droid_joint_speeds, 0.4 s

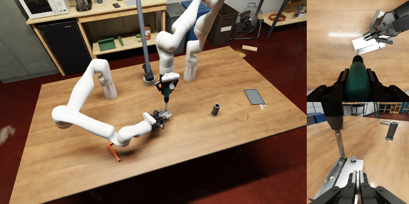R joints -27 90 -72 88 17 54 95, 440 -17 73, -44 80 -41, 87 48 0, 4. L joints 14 27 -45 93 21 68 116, 370 27 242, 1 0 -100, 0 -100 0, 35. Camera 1001 -186 923, -64 13 -76, 26 96 -5

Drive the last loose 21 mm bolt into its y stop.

[0.00, 0.00, 0.00, 0.00, 0.00, 0.00, 0.00, 0.93, 0.00, 0.00, 0.00, 0.00, 0.00, 0.00, 0.00, 0.70]
